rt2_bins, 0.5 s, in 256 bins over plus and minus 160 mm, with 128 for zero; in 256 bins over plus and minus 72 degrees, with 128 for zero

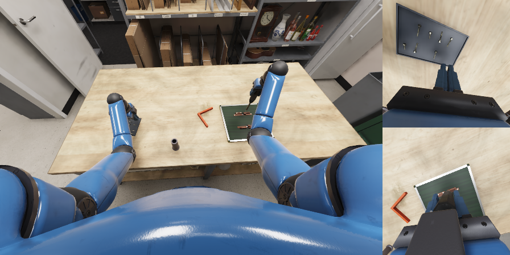R 666 -432 207, 33 -6 -94, -17 -99 0, 37. L 632 350 49, 16 -10 -98, 99 5 16, 5. Base. Camera 99 -4 773, 52 -3 -86, -6 -100 0

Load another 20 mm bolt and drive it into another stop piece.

0 128 128 128 128 128 128 181 124 151 128 137 144 102 234 128 128 128
